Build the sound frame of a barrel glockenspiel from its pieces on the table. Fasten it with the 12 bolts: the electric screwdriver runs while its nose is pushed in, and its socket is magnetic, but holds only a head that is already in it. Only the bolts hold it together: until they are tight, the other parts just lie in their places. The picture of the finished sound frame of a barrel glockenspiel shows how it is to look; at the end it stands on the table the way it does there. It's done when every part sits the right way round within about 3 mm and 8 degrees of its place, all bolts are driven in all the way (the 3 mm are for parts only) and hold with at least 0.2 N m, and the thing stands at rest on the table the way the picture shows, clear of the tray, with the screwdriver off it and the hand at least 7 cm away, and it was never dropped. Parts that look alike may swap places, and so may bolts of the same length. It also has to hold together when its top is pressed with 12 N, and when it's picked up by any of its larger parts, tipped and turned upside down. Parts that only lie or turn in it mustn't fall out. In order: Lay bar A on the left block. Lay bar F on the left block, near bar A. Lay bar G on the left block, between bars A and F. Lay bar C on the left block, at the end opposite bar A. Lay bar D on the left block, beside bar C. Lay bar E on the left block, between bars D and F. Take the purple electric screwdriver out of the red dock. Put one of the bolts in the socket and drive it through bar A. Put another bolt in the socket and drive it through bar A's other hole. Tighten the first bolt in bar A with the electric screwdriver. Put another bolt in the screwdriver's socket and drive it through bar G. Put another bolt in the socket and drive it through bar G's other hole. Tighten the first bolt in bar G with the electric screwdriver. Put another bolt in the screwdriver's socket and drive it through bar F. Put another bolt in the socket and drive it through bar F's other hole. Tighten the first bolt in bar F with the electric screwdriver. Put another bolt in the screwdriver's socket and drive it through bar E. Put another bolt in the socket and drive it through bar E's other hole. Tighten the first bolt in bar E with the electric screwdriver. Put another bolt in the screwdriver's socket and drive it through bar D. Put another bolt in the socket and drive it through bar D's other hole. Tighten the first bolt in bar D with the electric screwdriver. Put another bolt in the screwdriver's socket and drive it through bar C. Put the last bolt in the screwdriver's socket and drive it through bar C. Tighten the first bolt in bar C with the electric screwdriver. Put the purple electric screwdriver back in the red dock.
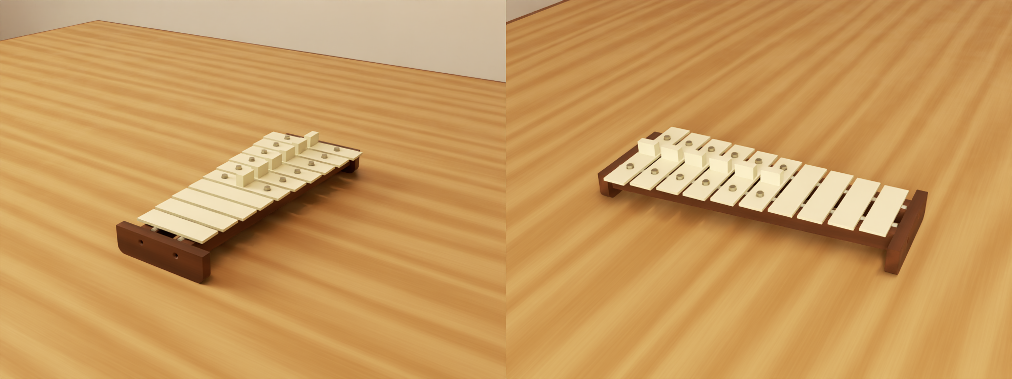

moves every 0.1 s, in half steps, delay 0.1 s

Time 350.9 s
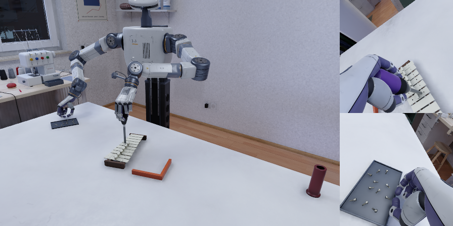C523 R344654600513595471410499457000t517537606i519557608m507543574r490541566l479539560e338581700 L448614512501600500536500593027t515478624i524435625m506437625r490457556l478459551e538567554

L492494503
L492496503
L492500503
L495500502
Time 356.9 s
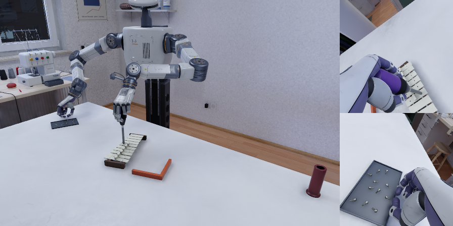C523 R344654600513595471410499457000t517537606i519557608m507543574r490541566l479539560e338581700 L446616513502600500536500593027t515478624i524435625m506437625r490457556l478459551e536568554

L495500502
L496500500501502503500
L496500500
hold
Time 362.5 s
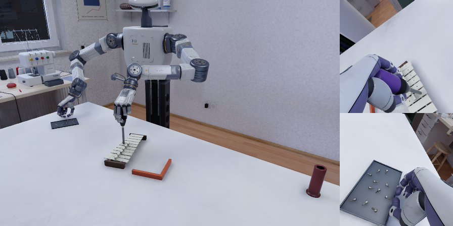C523 R344654600513595471410499457000t517537606i519557608m507543574r490541566l479539560e338581700 L446617513500600499537500593027t515478624i524435625m505437625r490457556l478459551e537569555

hold
L502502501
L502500501
L502500501
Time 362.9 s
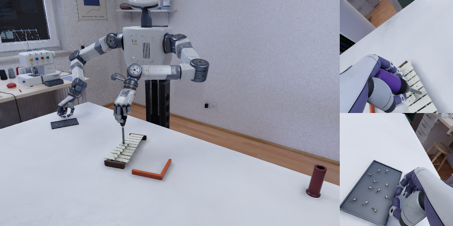C523 R344654600513595471410499457000t517537606i519557608m507543574r490541566l479539560e338581700 L446616513501600499537500593027t515478624i524435625m505437625r490457556l478459551e537569555

L500500500
Lt504467488
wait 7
Lt503467488
L500502500
hold
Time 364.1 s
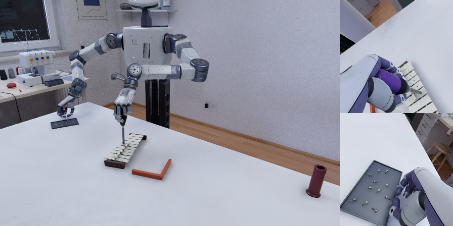C523 R344654600513595471410499457000t517537606i519557608m507543574r490541566l479539560e338581700 L446616513501600499537500593027t515478624i524435625m505437625r490457556l478459551e537569555

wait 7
Lm501513494
L500504500t502481495i498511497m500508497
Lt500498500i500501500m500501500
Lt500502500i500498500m499499500
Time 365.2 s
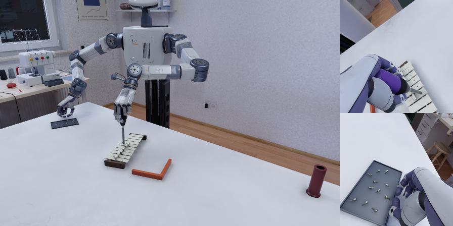C523 R344654600513595471410499457000t517537606i519557608m507543574r490541566l479539560e338581700 L446616513501600499537500593029t515479624i524434625m506436625r490457556l478459551e537569555

Lt500504500i500496500m500496500
Lt500505500i500493500m500491500r500501502l500501501
Lt500503500i500493500m500490500r500502504l500501503
Li500496500m500493500l501502507
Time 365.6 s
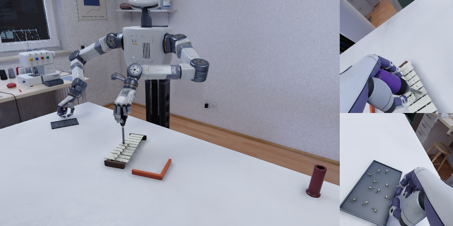C523 R344654600513595471410499457000t517537606i519557608m507543574r490541566l479539560e338581700 L446616513500600500537500593041t515484624i524427625m506428625r490458557l478459552e537569555

Lt500499500m501498500r500501506l501501506
Lr500501505l500500503
Lt500498501r500500504l500500502
Lr500500502l500500502
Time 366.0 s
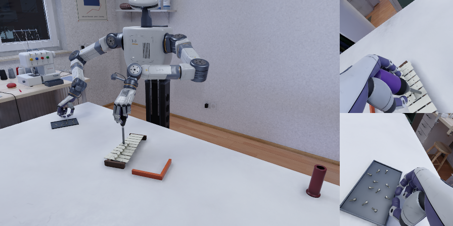C523 R344654600513595471410499457000t517537606i519557608m507543574r490541566l479539560e338581700 L446616513500600500537500593042t515483624i524426625m507426625r490459564l479460558e537569555

L501500498r500500502
L500500500503500499500
L500500500504498500500t500499500
L498502499506498501500r500500501
L496502498505500502500t500498500
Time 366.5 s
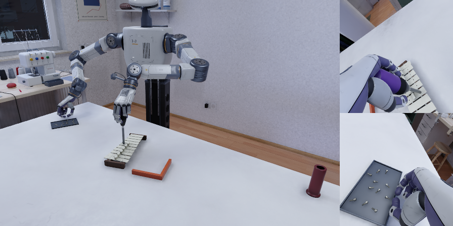C523 R344654600513595471410499457000t517537606i519557608m507543574r490541566l479539560e338581700 L446616513501600502536498593041t515482625i524426625m507426625r490460565l479460559e536569555

L496502498504500502500
L500506500t500499499
L500506500t500499499
hold
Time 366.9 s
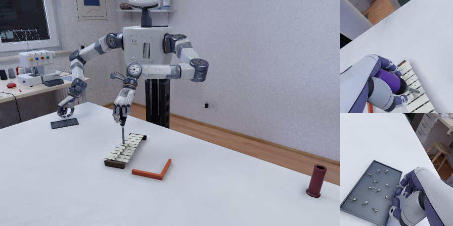C523 R344654600513595471410499457000t517537606i519557608m507543574r490541566l479539560e338581700 L446616513500600504536496593040t515481624i524426625m507426625r490460566l479460559e536569555

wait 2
Lt500501500
hold
Li500501500m500501500
Li500505500m500505500
hold
Li500505500m500505500
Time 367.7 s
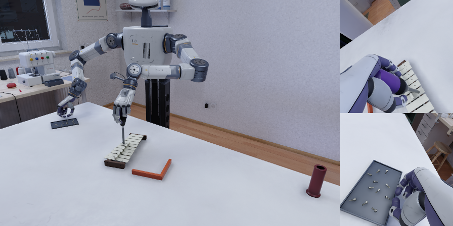C523 R344654600513595471410499457000t517537606i519557608m507543574r490541566l479539560e338581700 L446616513500600504536496593038t515481624i524429625m507429625r490460566l479460559e536569555

Li500505500m500505500
Li500505500m500505500
Lt500499500i500501499m500501499
Lt501484498i499506498m499506497r500500498l500500499
Lt502471493i498512496m499512495r500500497l500500497
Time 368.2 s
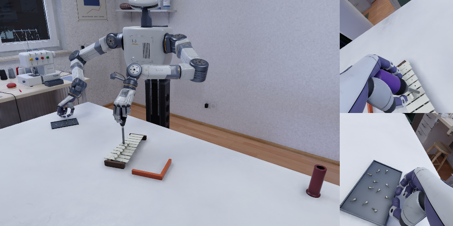C523 R344654600513595471410499457000t517537606i519557608m507543574r490541566l479539560e338581700 L446616513500600504536497593034t515481624i524433625m507432626r490460566l479460559e536569555

Lt503466489i497517495m499517493
Lt503469489r500500497l501499497
L500504500t503467488i497519494m500518493r500500497l501499498
Ll501499498
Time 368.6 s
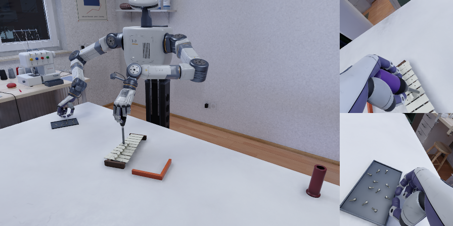C523 R344654600513595471410499457000t517537606i519557608m507543574r490541566l479539560e338581700 L446616513500600504536496593028t515477624i523434625m506434625r490460563l479460556e536569555

Lr500500497l500500498
Li498518494l500500498
Lr500500497l500500498
Ll500499498
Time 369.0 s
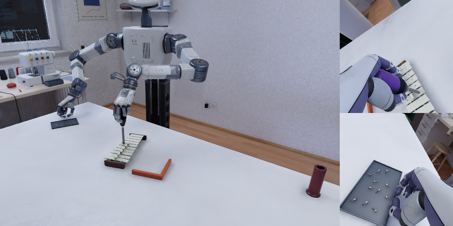C523 R344654600513595471410499457000t517537606i519557608m507543574r490541566l479539560e338581700 L446616513500600504536497593028t515477624i524434625m507434625r490460560l479459553e536569555

Lr500499497
Ll500499498
hold
Lr499499499
hold
Lr499499499
Lr500499499
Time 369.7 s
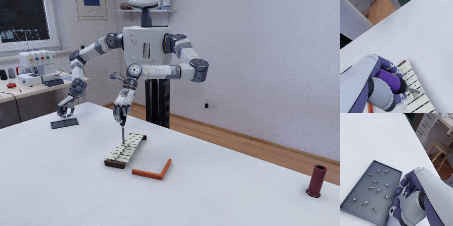C523 R344654600513595471410499457000t517537606i519557608m507543574r490541566l479539560e338581700 L446616513500600504536497593028t515477624i525434625m507434625r490458556l478458551e536569555

hold
L500502500502498501500
L500500500502494501500
L500498500502492501500
L500496500502492501500
L500496500501500498500
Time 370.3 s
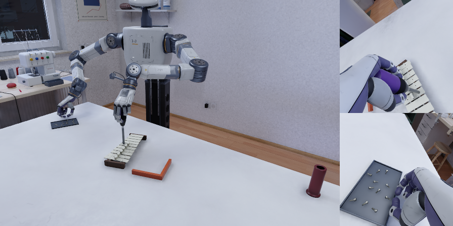C523 R344654600513595471410499457000t517537606i519557608m507543574r490541566l479539560e338581700 L446616513499600504532496595028t515477624i525434625m507433625r490458556l478458551e536569554

L499496502500512500500
L499496502500508500500
L500494500502492501500
L498494499502494501500
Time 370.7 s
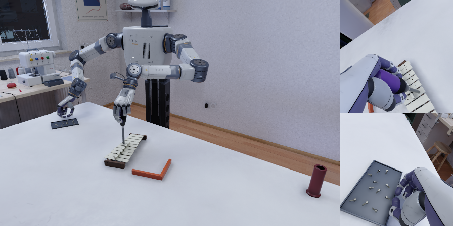C523 R344654600513595471410499457000t517537606i519557608m507543574r490541566l479539560e338581700 L446616513500600504533496594028t515477624i525434625m507433625r490458556l478458551e536569554

L498494499500510500500e505488498
L499494502500510500500
L501492503500492500500
L499492502500490500500
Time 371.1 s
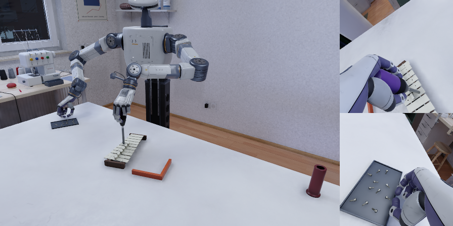C523 R344654600513595471410499457000t517537606i519557608m507543574r490541566l479539560e338581700 L446616513500600504534496594028t515477624i525434625m507433625r490457556l478458551e536568554

L497494501500508500500
L500494500502510501500r500499500
L503494499502494501500
hold
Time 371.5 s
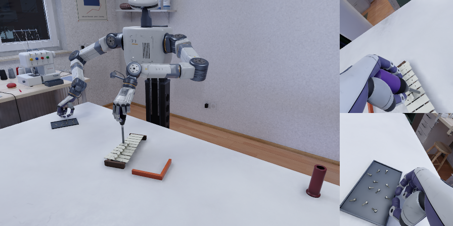C523 R344654600513595471410499457000t517537606i519557608m507543574r490541566l479539560e338581700 L446615513500600505535495594028t515477624i525434625m507434625r490457556l478458551e536568554

L499496502500502500500
L500496500500508500500
hold
hold
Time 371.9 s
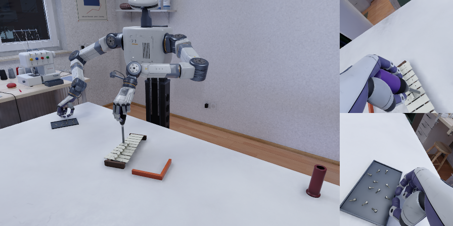C523 R344654600513595471410499457000t517537606i519557608m507543574r490541566l479539560e338581700 L446615513500600505537495593028t515477624i525434625m507434625r490457556l478458551e536568554

hold
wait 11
Lt504467487
hold
hold
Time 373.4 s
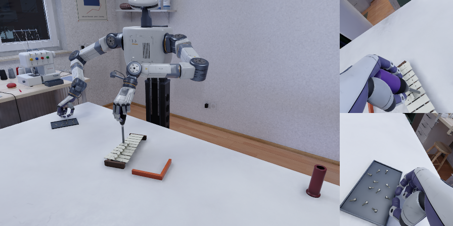C523 R344654600513595471410499457000t517537606i519557608m507543574r490541566l479539560e338581700 L446615513500600505537495593028t516477624i525434625m507434625r490457556l478458551e536568554

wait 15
Lt503466488
hold
hold
hold
Lm498517493
hold
hold
hold
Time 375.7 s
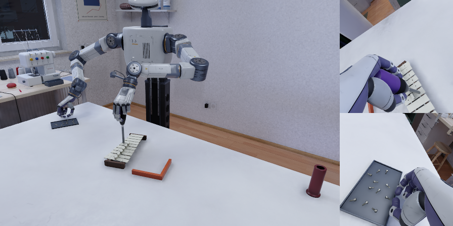C523 R344654600513595471410499457000t517537606i519557608m507543574r490541566l479539560e338581700 L446615513500600505537495593028t516477624i525434625m506434625r490457556l478458551e536568554

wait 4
Lt502466487
hold
hold
hold
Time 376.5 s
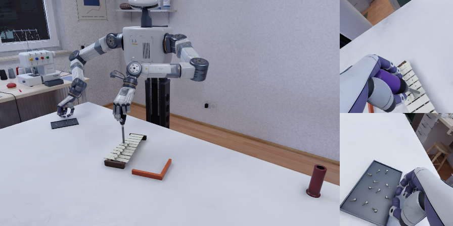C523 R344654600513595471410499457000t517537606i519557608m507543574r490541566l479539560e338581700 L446615513500600505537495593028t515477624i524435625m505434625r490457556l478458551e536568554

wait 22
Lt502466487
hold
hold
hold
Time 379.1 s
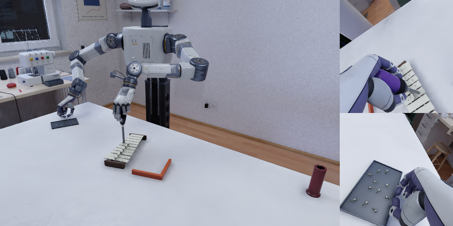C523 R344654600513595471410499457000t517537606i519557608m507543574r490541566l479539560e338581700 L446615513500600505537495593028t515477624i524435625m505434625r490457556l478458551e536568554

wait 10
R501500498
R502500495500502500500t500499500i499501500
R506504492500504500500
R507506490500506500500i500501500
R507508490500506500500t500499500
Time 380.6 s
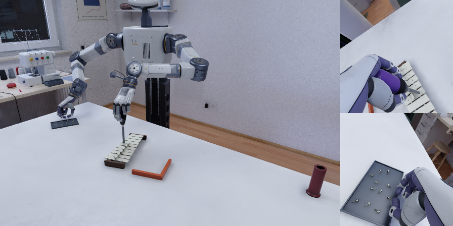C523 R345655598512595471408500460000t517536606i518558608m507543574r490541566l479539560e339584699 L446615513500600505537495593028t515477624i524435625m505434625r490457556l478458551e536568554

R505512493500506500500
R503512497
R501510498
R500506500 Lm500516493
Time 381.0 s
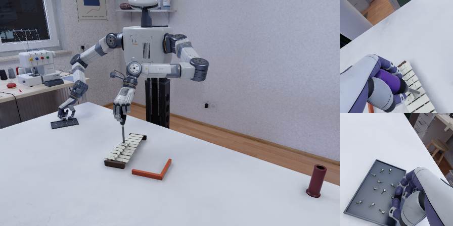C523 R346657597512595471407500462000t517536606i519558608m507543574r490541566l479539560e341588698 L446615513500600505537495593028t515477624i524435625m505434625r490457556l478458551e536568554

R500504500
hold
R499502502
hold
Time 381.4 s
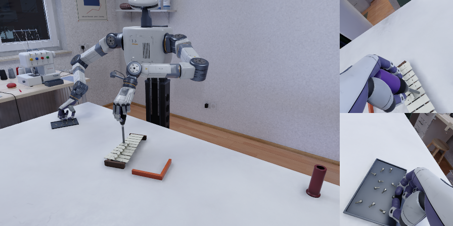C523 R346658597512595471407500462000t517536606i519558608m507543574r490541566l479539560e341588698 L446615513500600505537495593028t515477624i524435625m506434625r490457556l478458551e536568554

hold
R500500500
hold
Li496518494
hold
Li497518494
hold
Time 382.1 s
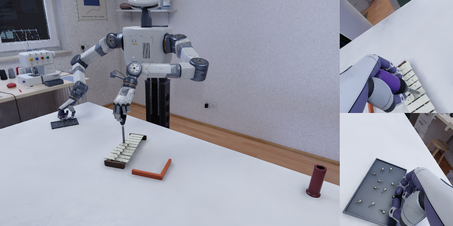C523 R346658597512595471407500462000t517536606i519558608m507543574r490541566l479539560e341588698 L446615513500600505537495593028t515477624i523434625m506434625r490457556l478458551e536568554

Li498518494
R502502501
R502504501
hold
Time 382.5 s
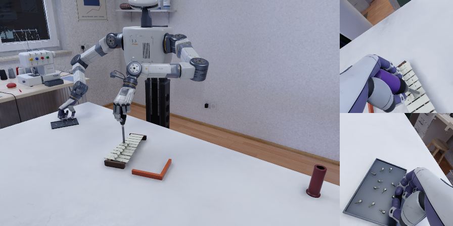C523 R346658597512595471407500462000t517536606i519558608m507543574r490541566l479539560e341589698 L446615513500600505537495593028t515477624i523434625m506434625r490457556l478458551e536568554

R499502502
hold
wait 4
Re519524511
Rt500499501
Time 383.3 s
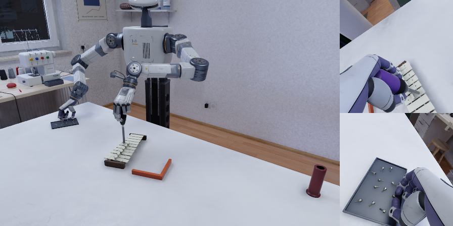C523 R346659597512595471407500462000t518536606i519558608m507543574r490541566l479539560e342590699 L446615513500600505537495593028t515477624i523434625m506434625r490457556l478458551e536568554

R500502500
Lm500516493
Lt502466487
R500504500
